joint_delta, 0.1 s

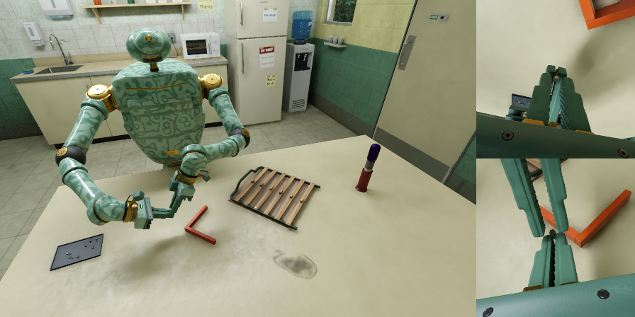R joints 75 22 -78 59 -70 73 -107, 572 -14 80, -16 85 -50, 98 18 0, 2. L joints 67 16 -54 83 97 -97 1, 569 3 105, 9 -49 -87, 98 17 0, 12. Torso joints 258. Base. Camera 1193 99 692, -81 19 -55, 25 97 -3

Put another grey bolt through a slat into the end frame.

R500500500500500500500503 L498497498498494504499500 B500500500
